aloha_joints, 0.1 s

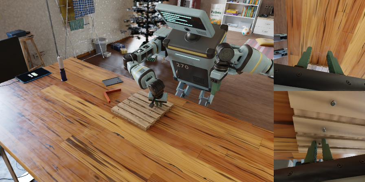R joints 113 12 -93 84 -75 99 52, 434 -37 42, -44 -12 -89, 34 -94 -4, 14. L joints 141 58 -84 115 -70 106 -32, 432 279 267, -1 0 -100, 100 -4 -1, 41. Torso joints 338. Base. Camera 1392 498 818, -68 -51 -53, -60 80 1
[2.468, 1.020, -1.458, 2.011, -1.221, 1.850, -0.557, 0.38, 1.978, 0.214, -1.616, 1.467, -1.314, 1.735, 0.915, 0.13, 0.338, 0.000, 0.000, 0.000]

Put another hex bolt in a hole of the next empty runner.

[2.469, 1.019, -1.458, 2.012, -1.221, 1.850, -0.555, 0.38, 2.015, 0.234, -1.589, 1.502, -1.278, 1.767, 0.940, 0.31, 0.338, 0.000, 0.000, 0.000]
